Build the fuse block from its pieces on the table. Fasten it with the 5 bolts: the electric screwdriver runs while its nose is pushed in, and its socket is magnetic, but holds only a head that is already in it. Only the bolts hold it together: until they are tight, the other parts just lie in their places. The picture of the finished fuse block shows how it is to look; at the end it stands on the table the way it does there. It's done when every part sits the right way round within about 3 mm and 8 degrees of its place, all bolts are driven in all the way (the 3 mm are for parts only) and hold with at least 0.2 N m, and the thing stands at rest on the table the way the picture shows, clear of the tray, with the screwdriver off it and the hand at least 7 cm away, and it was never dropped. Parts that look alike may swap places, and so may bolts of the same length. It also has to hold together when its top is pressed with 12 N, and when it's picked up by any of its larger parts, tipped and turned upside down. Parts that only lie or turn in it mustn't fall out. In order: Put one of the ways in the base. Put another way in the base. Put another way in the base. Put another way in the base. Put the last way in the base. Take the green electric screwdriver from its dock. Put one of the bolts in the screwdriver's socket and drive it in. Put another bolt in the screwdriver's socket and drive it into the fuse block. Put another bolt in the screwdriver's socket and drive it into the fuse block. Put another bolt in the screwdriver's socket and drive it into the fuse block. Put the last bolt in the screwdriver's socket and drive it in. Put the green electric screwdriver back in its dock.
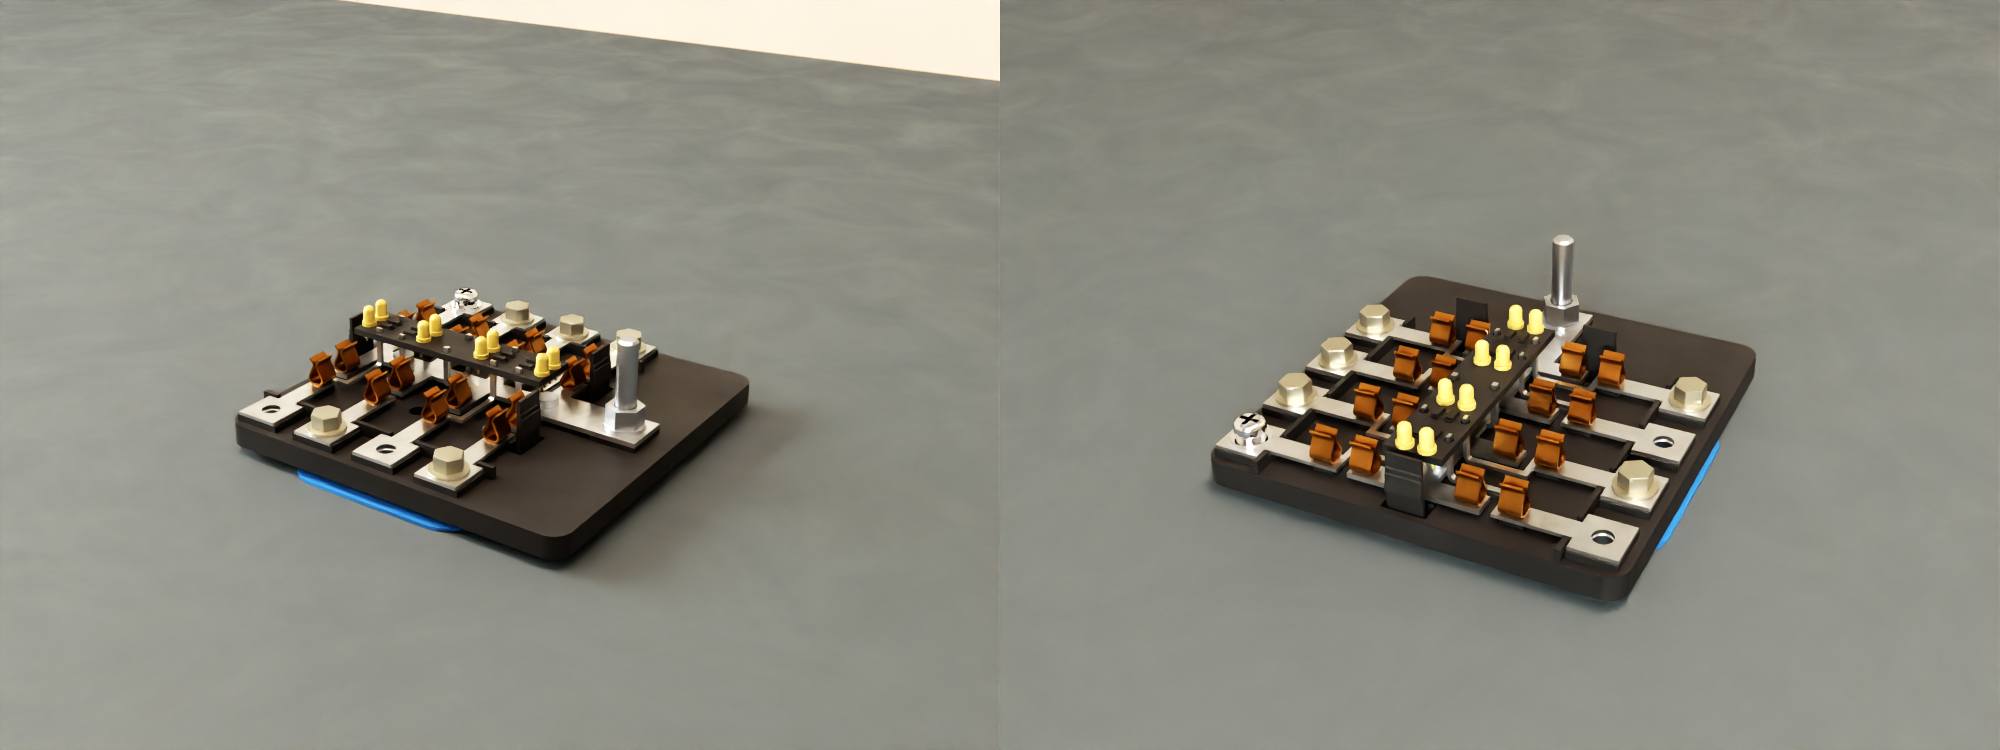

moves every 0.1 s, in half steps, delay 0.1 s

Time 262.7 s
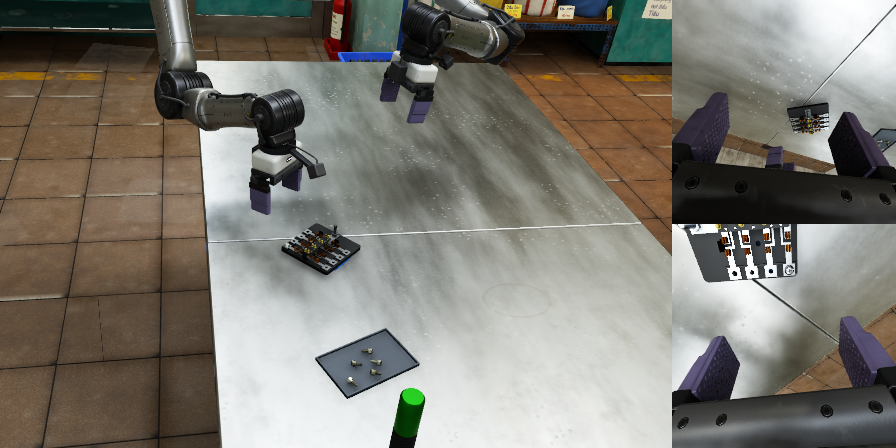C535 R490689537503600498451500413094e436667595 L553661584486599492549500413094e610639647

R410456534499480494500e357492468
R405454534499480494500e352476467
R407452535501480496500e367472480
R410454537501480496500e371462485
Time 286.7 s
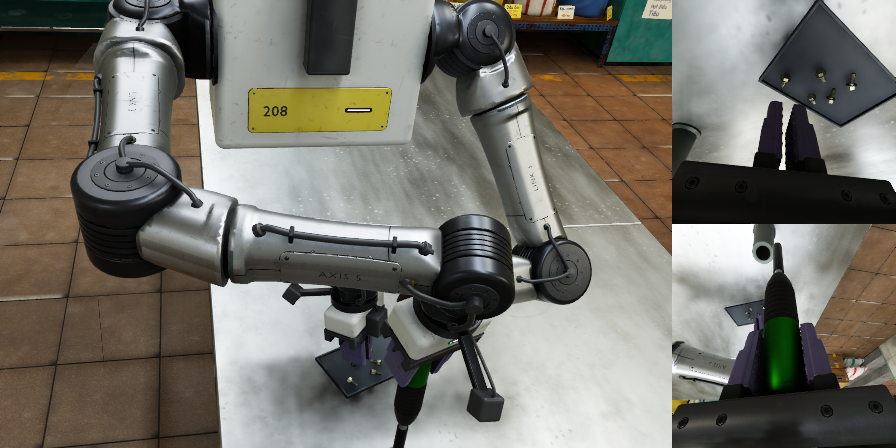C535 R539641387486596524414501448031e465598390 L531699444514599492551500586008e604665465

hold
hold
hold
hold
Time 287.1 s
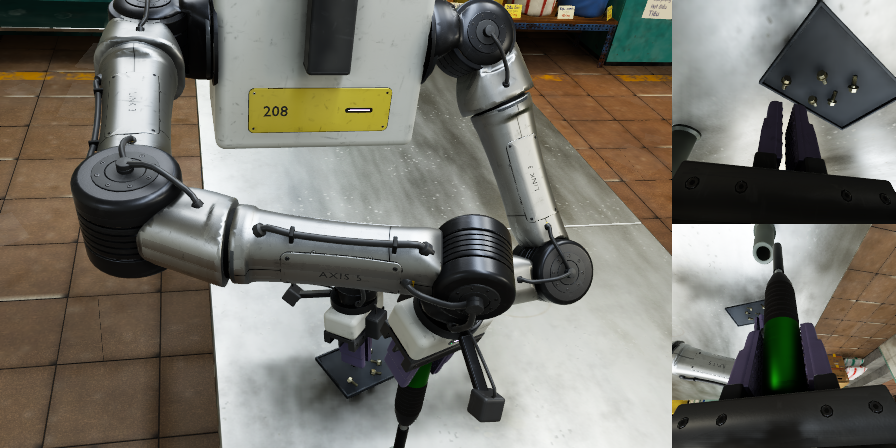C535 R539641386486596524414501448031e465598390 L531700444514599492551500586008e604665465

L500500500500498500500
L500500500
L500500500500500500500
hold
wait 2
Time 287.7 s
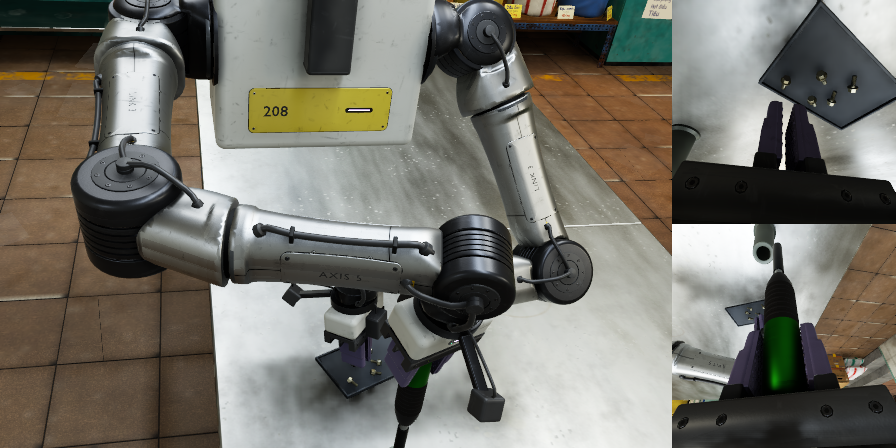C535 R539641386486596524414501448031e465598390 L531700444514599492550500586008e604665465

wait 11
L501502498
L509516494500502500500
L518534488500504500500
L519542487500504500500
L517540490500504500500
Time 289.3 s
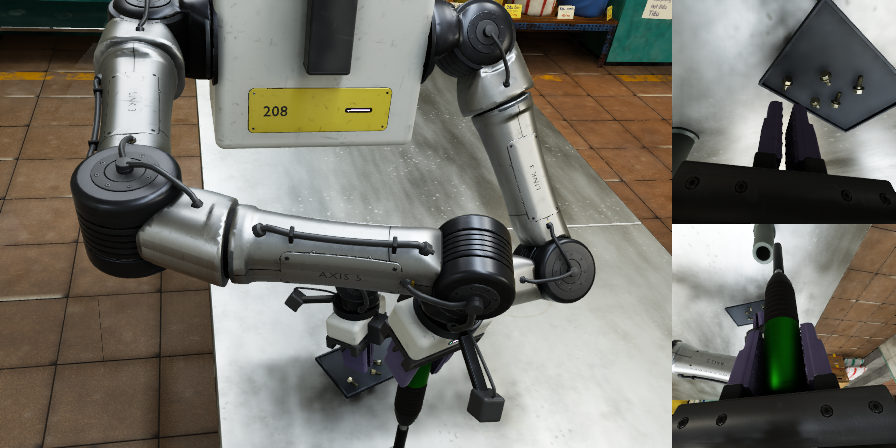C535 R539641386486596524414501448031e465598390 L533703443514599492552500586008e605665466

L506534495
L502530497
L500524500
L500518500500500500492
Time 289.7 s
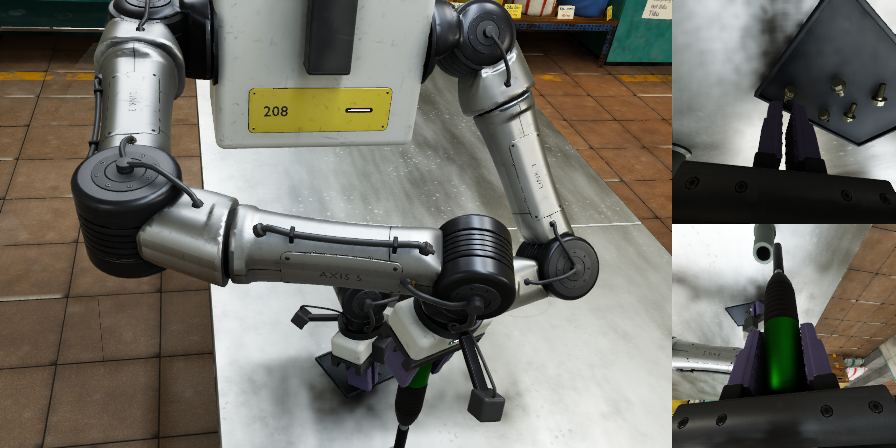C535 R539641386486596524414501448031e465598390 L535710441514599492553500585008e607665468

L500512500
hold
L502502501
hold
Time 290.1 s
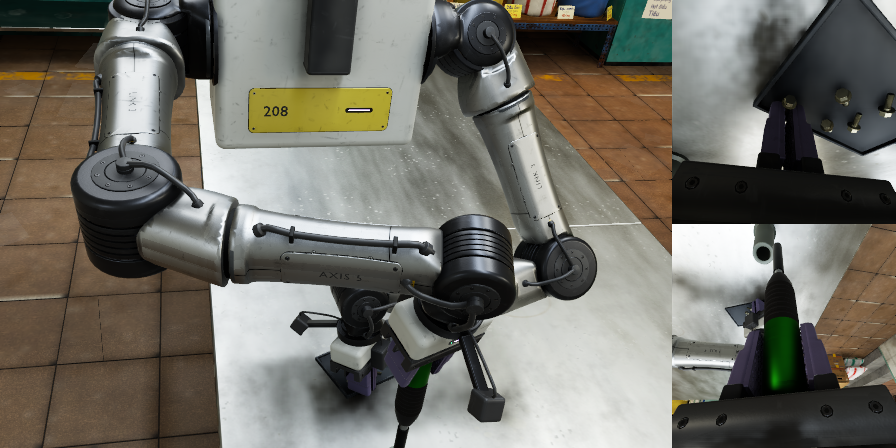C535 R539641386486596524414501448031e465598390 L534713441513599491553500585004e607665469

hold
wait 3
Le466552584
hold
hold
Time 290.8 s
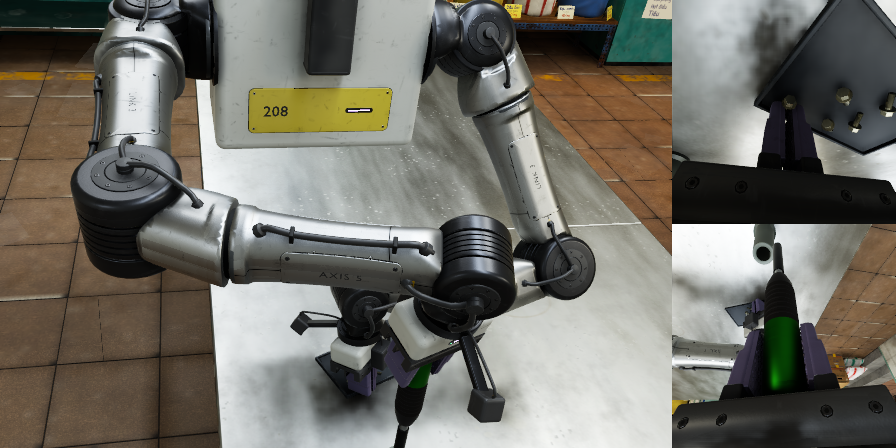C535 R539641386486596524414501448031e465598390 L535712440513599491554501584004e605669474

hold
hold
hold
hold
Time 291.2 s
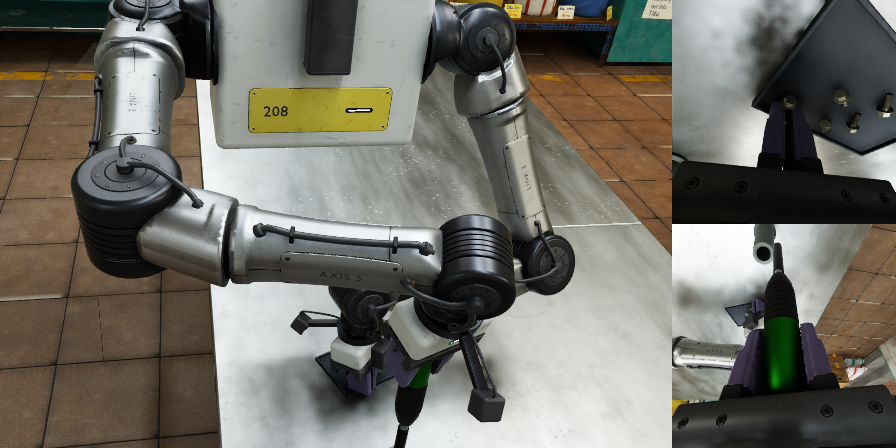C535 R539641386486596524414501448031e465598390 L535713442513599492553500585004e602672479

hold
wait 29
L501494498
L501482498
L501460496506494509500
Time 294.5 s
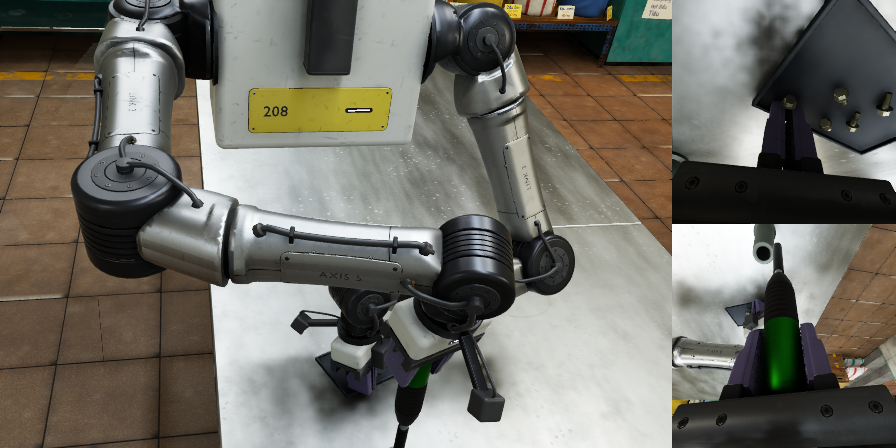C535 R539641386486596524414501448031e465598390 L535712441514599492553500585004e603672479

L502442494514488522500
L507438483522478542500
L511444474530468562500e539488528
L514454463530462575500
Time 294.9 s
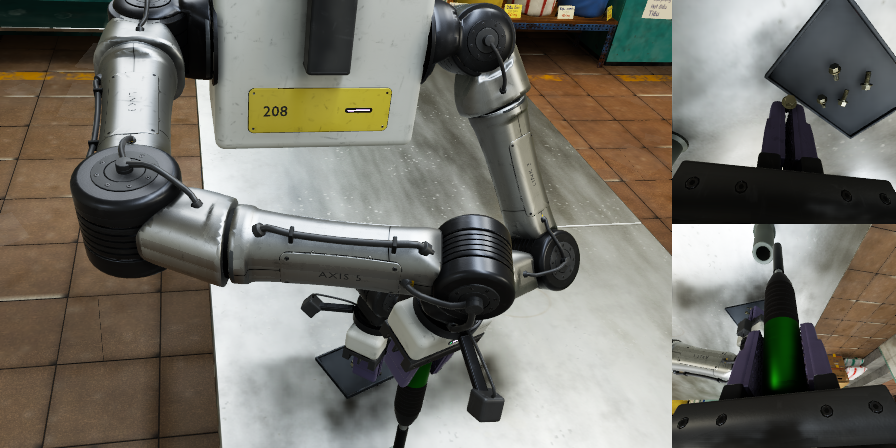C535 R539641386486596524414501448031e465598390 L535701439493600503543500590004e605671480

L514464459527460580500
R500496507 L515474454523460582500
R500494517 L514480452517460583500
R501490533 L516482450509462577500
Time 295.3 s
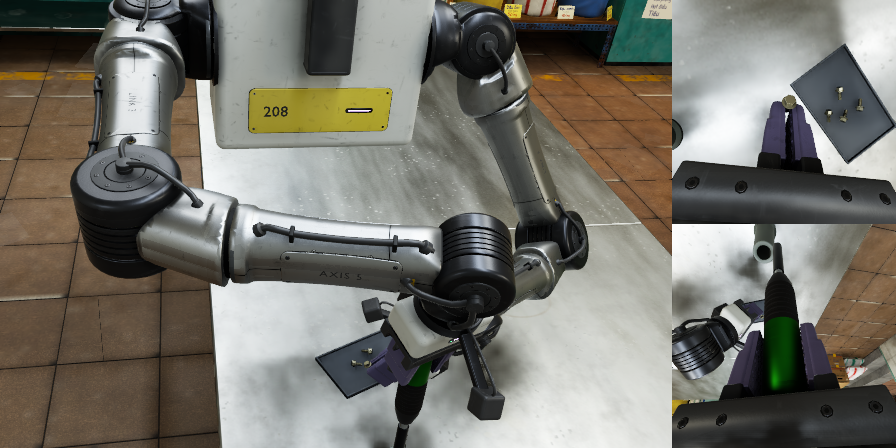C535 R539641387486596524414501449031e465598390 L538694431439578511517499599004e612670490

R502486550 L514484452503466566500
R502482570e498492499 L512486459500476549500
R503480583 L507490469499484533500
R503478590 L505494482499492519500
